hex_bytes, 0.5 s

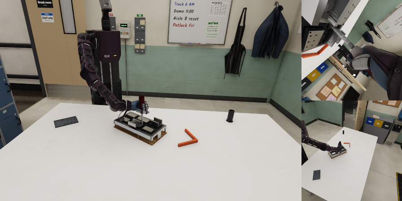R 5 491 959, 91 4 -42, 41 17 90, 0, tips 31 55 85, 16 29 61, 5 27 61, -7 23 58, -18 23 58. Base. Camera 671, 1 41 91, 100 -2 0

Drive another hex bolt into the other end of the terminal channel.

81880B81A800800800FFF8008008008008008007F68017F4800800800800800800800800800
